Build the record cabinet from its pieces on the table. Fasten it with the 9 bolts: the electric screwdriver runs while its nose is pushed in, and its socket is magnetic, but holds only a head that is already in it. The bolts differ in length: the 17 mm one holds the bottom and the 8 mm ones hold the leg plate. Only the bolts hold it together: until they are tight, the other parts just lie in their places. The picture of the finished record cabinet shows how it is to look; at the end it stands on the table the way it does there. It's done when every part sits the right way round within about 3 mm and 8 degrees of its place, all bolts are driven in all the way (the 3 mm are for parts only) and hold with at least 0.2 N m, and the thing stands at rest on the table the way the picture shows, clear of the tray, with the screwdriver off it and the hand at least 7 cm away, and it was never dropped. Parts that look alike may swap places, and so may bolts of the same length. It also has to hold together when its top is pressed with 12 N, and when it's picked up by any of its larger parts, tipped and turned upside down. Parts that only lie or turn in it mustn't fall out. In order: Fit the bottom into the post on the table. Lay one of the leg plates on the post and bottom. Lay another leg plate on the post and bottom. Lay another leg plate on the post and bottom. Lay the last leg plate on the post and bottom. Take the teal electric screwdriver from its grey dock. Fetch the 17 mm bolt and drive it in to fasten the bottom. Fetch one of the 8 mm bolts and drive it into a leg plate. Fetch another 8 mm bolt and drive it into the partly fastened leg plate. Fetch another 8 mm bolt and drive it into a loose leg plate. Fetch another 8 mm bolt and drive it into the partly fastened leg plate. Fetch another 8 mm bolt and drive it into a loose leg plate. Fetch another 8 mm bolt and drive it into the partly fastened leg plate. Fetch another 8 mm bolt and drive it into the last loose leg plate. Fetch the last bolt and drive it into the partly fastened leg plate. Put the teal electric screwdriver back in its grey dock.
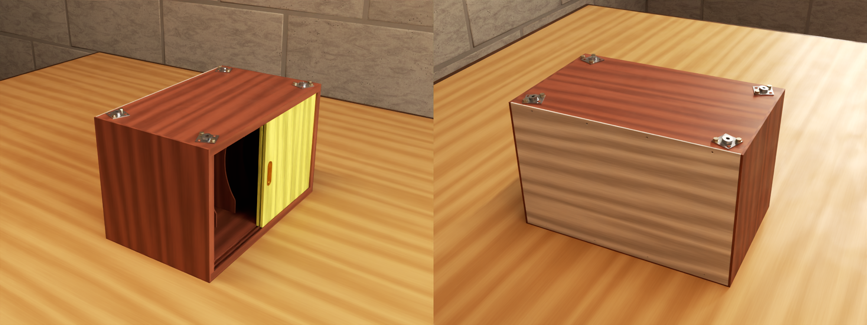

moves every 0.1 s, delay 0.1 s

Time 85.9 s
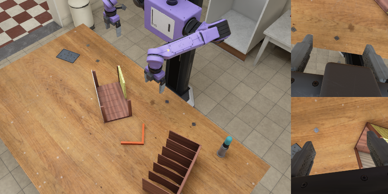C554 R449764565500600499570500429094e450693647 L511768461500600500430500572094e588702493

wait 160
R500496500 L500496500
R500488500e500489500 L500488500e500489500
R500479500e500478500 L500478500e500478500
R500470500e499468500 L500470500e500468499
R500466501e499463500 L500465501e500463499
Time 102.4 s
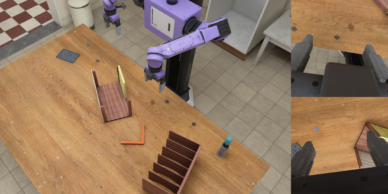C554 R449760565500600499570499429094e450691647 L511765461500600500430500572094e588699493

R500463500e498461500 L500464501e500462499
R500465500e498462500 L500465500e501462498
R500470500e497465499 L500471500e501467497
R500479500e496473499 L500479499e501475496
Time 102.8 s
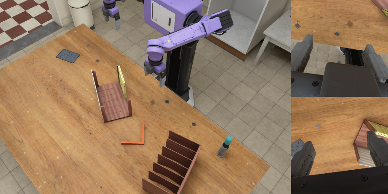C554 R449749565500600499570500429094e451680647 L511754461500600500430500572094e587688494

L500489500
R500496500
hold
L500499500
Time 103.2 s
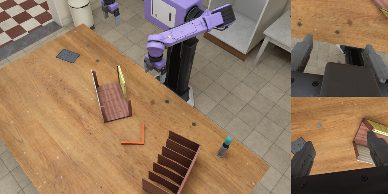C554 R449744565500600499570500429094e450673647 L511749461500600500430500572094e587682493

hold
hold
hold
B500500501
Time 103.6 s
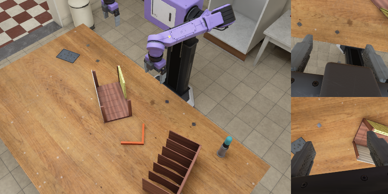C554 R449744565500600499570500429094e450673647 L511748461500600500430500572094e588682493

R501500498 L502500499 B500500507
R503500494500498500500 L509500498500498500500 B500500518
R506500488500496500500 L519500496500496500500 B500500531
R510499481500494500500 L529500493500494500500 B500500544
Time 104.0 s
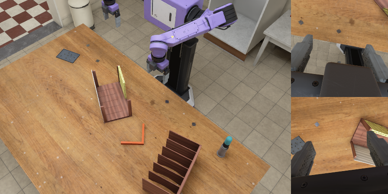C554 R451744559500600499574499433094e448673641 L519748459500600500426501567094e594682496

R512499477500494500500 L535500493500494500500 B500500554
R513499477500494500500 L536500495500494500500 B500500563
R513500480500494500500 L533500498500494500500 B500500570
R512500484500494500500 L528499501500494500500 B500500576
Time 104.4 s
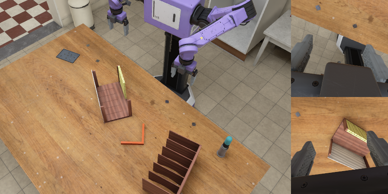C554 R465744536500600500588500453094e445672616 L556748456500600499412500547094e621683509

R511500488499495500500 L523499503500495500500 B500500580
R509500491499496500500 L518499503 B500500581
R507500495 L512500503500498500500 B500500581
B500500578
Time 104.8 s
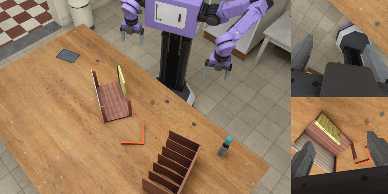C554 R487744516500600499598499480094e447671588 L596748464500600499402500521094e645684532

R499499501500500500500 L499500500 B500500573
R495499503500501500500 L493499498501501499500 B500500567
R491500505500503500500e492502505 L487499495501502499500 B500500559
R487500507500504500500 L482499492500504500500 B500500549
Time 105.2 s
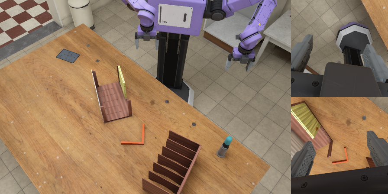C554 R504743506500600499600500499094e452671569 L621748475500600500400500502094e656684551

R483500508500505500500 L477500489500505500500e489498484 B500500537
R479500509500505500500 L473500486500506500500 B500500525
R477500510500506500500 L470500483500506500500 B500500512
R476500510500507500500 L469500483500507500500 B504500506
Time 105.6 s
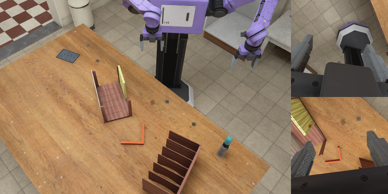C554 R507743505500600499600500502094e451672564 L625748477500600500400500499094e657683555

R480500509500506500500 L473500486 B513500507
L485500491 B525500515
R499501496501500500500 L499502495 B537501522
R508502491501498500500 L511503500500498501500 B548501529
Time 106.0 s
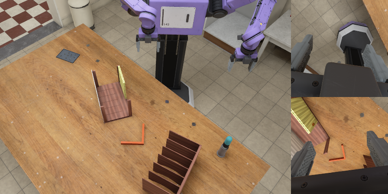C554 R504743498501600499600499500094e448673556 L622748468501600500400501500094e653681544

R513501491501497501500 L516503504500497501500e512504511 B557502534
R512501493500497501500 L515501507500497500500 B563502538
R510500496500497500500 L512500508500497500500 B567502540
R507500497 L508500507 B568502540
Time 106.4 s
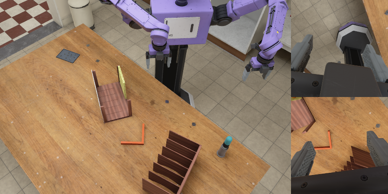C554 R517744470500600499599500512094e453672528 L637748455500600500401500489094e659682537

R505500498500498500500 L505500505 B567503541
R503500499500499500500 L503500503500499500500 B564502539
L502500501 B558502534
R497499503500501500500 L497500498500501500500 B550502530
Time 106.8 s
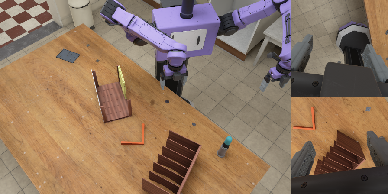C554 R536744436500600500597500526094e466672481 L657749438500600500403500475094e669682522

R493499504500502500500 L494498496 B540501525
R489499505500503500500 L490498494500503499500 B529501516
R486499505499504500500e488504504 L487497490500504499500 B516501509
R485499506499504500500 L485498489500504500500
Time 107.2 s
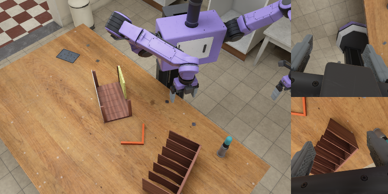C554 R542744423500600500596500529094e471672466 L663749430500600500404500471094e671682514

R485498506499504500500 L485498489499504500500
R488498505 L487498492499503500500
R493499502 L493499493
R498501499501501500500 L498501495
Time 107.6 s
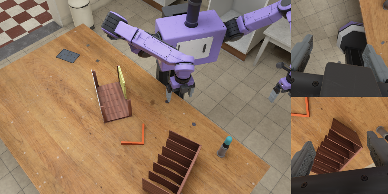C554 R538743425501600499597500525094e468673466 L659748426500600500403500475094e669681509

R500501499
R499500500 L499500499
hold
hold
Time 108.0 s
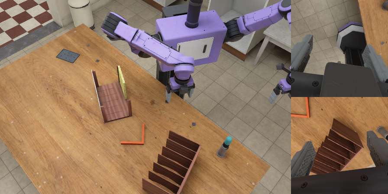C554 R538744424500600500597500525094e467673467 L659748425500600500403500475094e669681508

L499500500
hold
hold
hold
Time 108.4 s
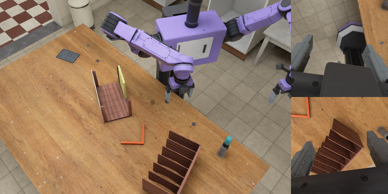C554 R538744424500600500597500525094e467673467 L658748425500600500403500475094e668681508

B500500500
hold
hold
hold
hold
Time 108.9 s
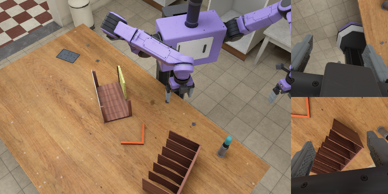C554 R538744424500600500597500525094e467673467 L658748425500600500403500475094e668681508

R500500500
R500501497500498500500
R500503493500495500500e498507489
R501507484500491500500e497514479
R502512474500487500460
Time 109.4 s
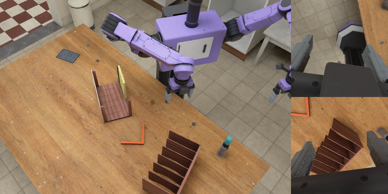C554 R538744423500600500596500529094e466675464 L658748425500600500403500475094e668681508

R502517462500482500460
R503521453500479500460e510521466
R503525447499478500500
R504529443499478500500
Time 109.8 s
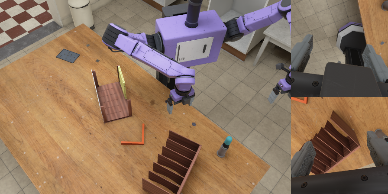C554 R539750409500600501587499549094e469681453 L658748425500600500403500475094e668681508

R504532442499479500500
R504534441499480499460e520529464
R504536442499481499472
R504538443499481499500
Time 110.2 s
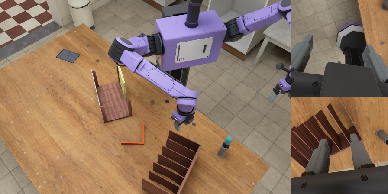C554 R540761390501600501574499568026e476690441 L658748425500600500403500475094e668681508

R503541446499481500500
R503543448498481500500e525539472
R503544454498482500500
R503544460498485499500
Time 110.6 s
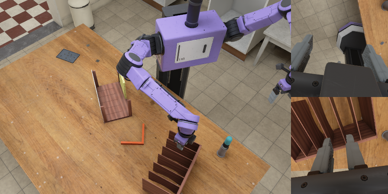C554 R541773375500600501560499580026e483699434 L658748425500600500403500475094e669681508

R502540469499489499500
R502534477499493500500
R501524485499496500500
R501516492
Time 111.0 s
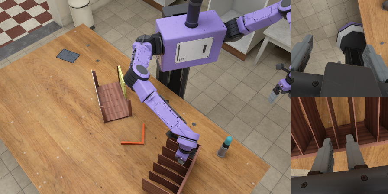C554 R542786365501600501549499587026e490710428 L658748425500600500403500475094e668681508

R501508496
hold
hold
hold
hold
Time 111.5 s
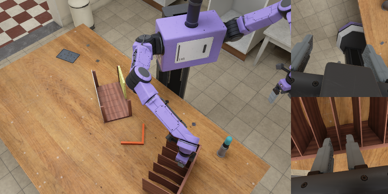C554 R542789363501600500549500587026e492713427 L658748425500600500403500475094e668681508

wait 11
R500501500
R500503500
R501506499
R501512498
R501519498
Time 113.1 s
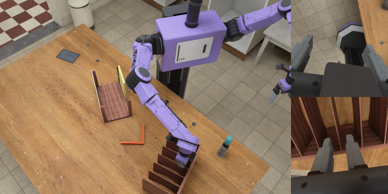C554 R542790363501600500549500587026e493714427 L658748425500600500403500475094e668681508

R500526498
R500531498e503518496
R500535499
R500536500
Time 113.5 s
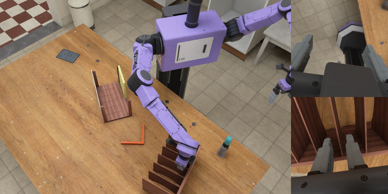C554 R542797362501600500549500587026e494717426 L658748425500600500403500475094e668681508

R500536501
R501533501
R500528501
R500521500
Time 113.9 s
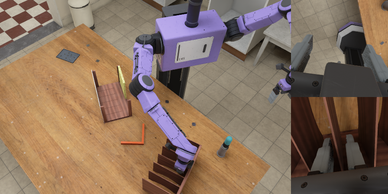C554 R543810362501600500549499587026e496725425 L658748425500600500403500475094e669680508

R500514500
R500508500
R500504500
hold
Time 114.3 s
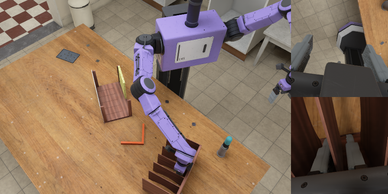C554 R543814362501600500549500587026e497726425 L658748425500600500403500475094e669680508

hold
R500500500500500500474
hold
hold
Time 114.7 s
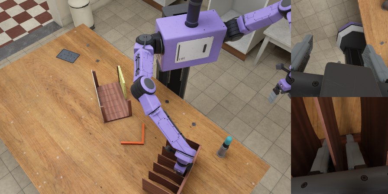C554 R543815362501600500549500587006e497727425 L658748425500600500403500475094e669680508

hold
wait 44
R500498500 L500500500500500502500
R500496500 L499500500500501504500
R501491500500499499500 L498499499500501508500
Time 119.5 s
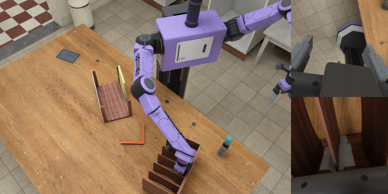C554 R543815362501600500549500587007e497726425 L658748425499600500403499475094e669681508

R501484501500499498500 L496499499500502511500
R502474503500497495500 L494497499499502515500
R503465506501496491500e477486503 L492496499499503518500
R506458510502494486500 L488495498499503522500
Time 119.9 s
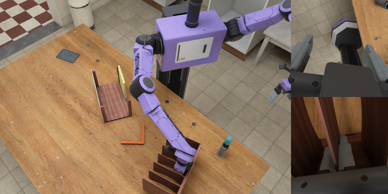C554 R543811362502600500547499588007e495724425 L657748424489599500403489477094e671683508

R507454513503492482500 L485494496499504524460
R509450517503490479500 L480492494499504527460
R511449520503489476500 L477490493498504528460
R513449525502489475500 L473488492498504528486
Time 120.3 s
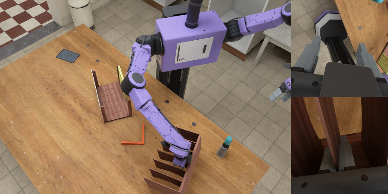C554 R545798366520598504539488592007e484720427 L653746423464593500408465481054e675689507

R514448528502489474500e458500515 L470487492497503528500
R514449531501489474500 L467486490497503528500
R514450533500489474500 L466486490497503529500
R515451534500490473500 L465485489496503529500
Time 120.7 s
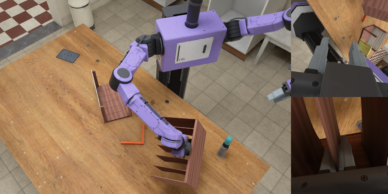C554 R550780376548587511519477595007e467719433 L642742420434575500426434487040e678696503

R516452536499491473500 L464485489496503529500
R516454537499491473500 L464484490496502529500
R516456537498492473500 L464484490496502529500
R516458537497492472500 L463484491496501528500
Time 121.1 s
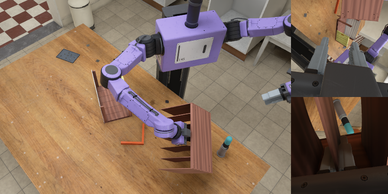C554 R554767385568572516504475597007e459720438 L632737416415553500447416492040e679701500

R517459536497493472500 L464485491496501528500
R517461535496494472500 L464486492496501526500
R516463534496494472500 L466487492497501524500
R516466532496495472500 L468488493497500520500
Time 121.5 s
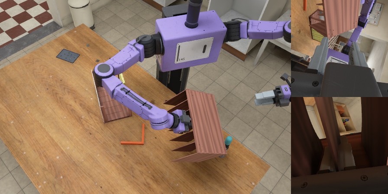C554 R560754397585549520488480597007e451724443 L620732413403525500475403497040e680707496

R515468530496496472500 L471490495498500516500
R514472527496497473500 L475492496498500512500
R514476524496498475500 L479494497499500509500
R512481520496498479500 L484497498
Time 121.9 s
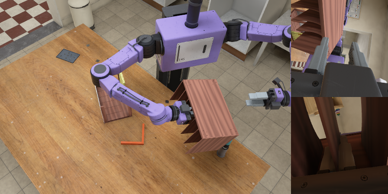C554 R565744407595522523479490597007e447730447 L610729411400505500495400499040e679710492

R511485516497499483500 L489498499
R509490511498499488500 L493499500
R507493508499500493500
L499499501499500500500
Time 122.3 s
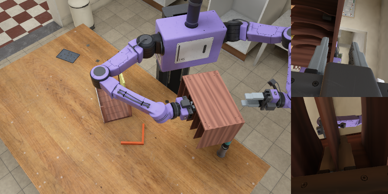C554 R569739412597502524476499597007e446734448 L605728410400500500500400500040e679711491

hold
hold
R500498501
R500498501500500498500
hold
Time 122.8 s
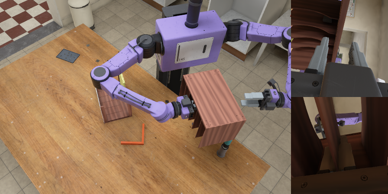C554 R570738413597500524476500597007e447734448 L605728410400500500500400501040e679711491

hold
hold
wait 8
L498500500
L496500500
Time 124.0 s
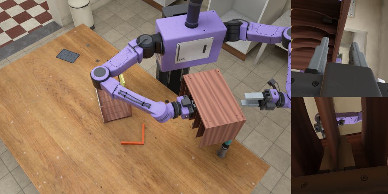C554 R570738413597499524476500597007e447735448 L605728410400500500500400501040e679711491

L491500500500500501500
L487500499
L482500499
L478499499
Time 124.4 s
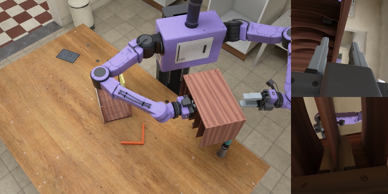C554 R570738413597499524476500597007e447735448 L603728410400500500500400501040e678711490

L474499499
L472499500
L471499500
L472499501
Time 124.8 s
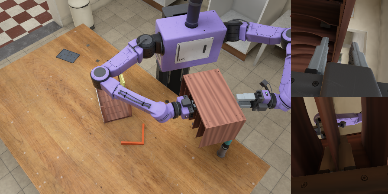C554 R570738413597499524476500597007e447735448 L594728409400499500501400501040e675710486

L476499501
L480499501
L486500501
L491500501
